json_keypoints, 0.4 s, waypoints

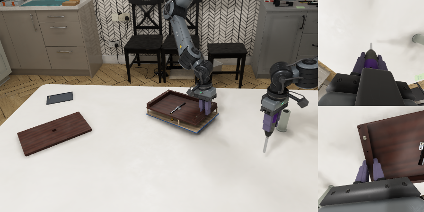R 201 -137 85, -2 8 -100, 19 -98 -9, 17. L 196 183 178, 0 0 -100, -100 0 0, 35. Base. Camera 1006 594 812, -50 -68 -54, -79 62 -5
{"right": {"points": [203.5, -147.3, 204.2, 197.2, -119.0, 86.3, 204.4, -155.3, 83.1]}, "left": {"points": [195.7, 183.3, 298.3, 168.8, 183.0, 178.2, 223.6, 183.0, 178.4]}, "base": [0.0, 0.0, 0.000]}

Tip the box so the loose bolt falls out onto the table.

{"right": {"points": [204.7, -160.8, 221.1, 199.0, -133.5, 104.0, 202.8, -152.9, 101.0]}, "left": {"points": [195.8, 182.9, 299.2, 173.8, 182.6, 179.1, 218.8, 182.6, 179.3]}, "base": [0.3, 0.0, 0.000]}
